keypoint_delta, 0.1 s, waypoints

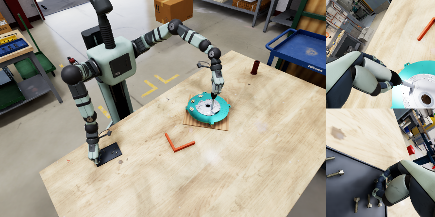R -425 982 567, -1 100 0, -2 0 -100, 0, tips 14 34 90, 16 44 92, 5 37 54, -9 36 48. L 238 768 856, -4 100 -4, -24 3 97, 27, tips 11 -19 104, 20 -59 105, 5 -59 105, -8 -36 47. Base. Camera 983, -5 72 69, 100 7 0

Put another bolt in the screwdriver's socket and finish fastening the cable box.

R499501500500499499500499499t502509496i502490494r500500500 L501499499502500486493501517t504471489i498516495m499514494r500500500 B500500500
